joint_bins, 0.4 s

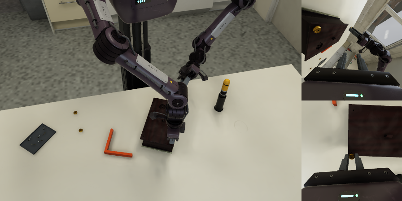R joints 78 5 -125 61 -53 6 93, 508 -55 116, -1 -1 -100, -86 51 0, 19. L joints 23 56 -106 103 46 16 -19, 329 67 200, 61 -77 -16, 51 23 83, 32. Torso joints 906. Base. Camera 1029 -369 1100, -59 24 -77, 39 92 -1

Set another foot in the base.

118 118 124 108 129 132 123 0 128 128 128 128 128 129 129 75 128 128 128 128
